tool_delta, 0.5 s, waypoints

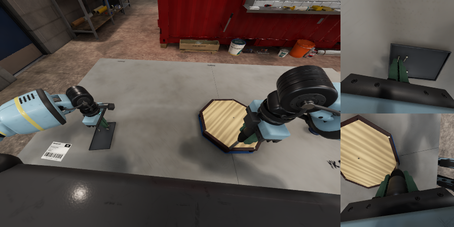R 263 361 170, 2 100 1, -6 1 -100, 36. L -345 523 304, -1 100 0, -2 0 -100, 2. Base. Head 5 54. Camera 538, 0 81 59, 100 0 0

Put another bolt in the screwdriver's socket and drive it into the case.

R502500504500499502464 L500499501500500500499 B500500500 E498499
